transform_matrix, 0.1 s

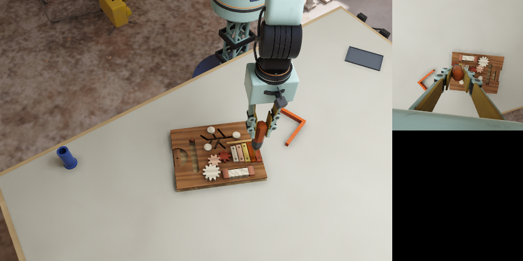R 703 -467 219, 5 -3 -100, -46 -89 0, 33. Base. Camera 1098 -937 1103, -47 29 -83, 54 84 -1
matrix: 0.888 -0.457 0.054 0.703 -0.456 -0.890 -0.028 -0.467 0.061 0.000 -0.998 0.219; gripper: 0.033
base: 0.000 0.000 0.000

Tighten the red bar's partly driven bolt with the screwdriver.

matrix: 0.889 -0.456 0.051 0.703 -0.455 -0.890 -0.024 -0.467 0.057 -0.002 -0.998 0.215; gripper: 0.000
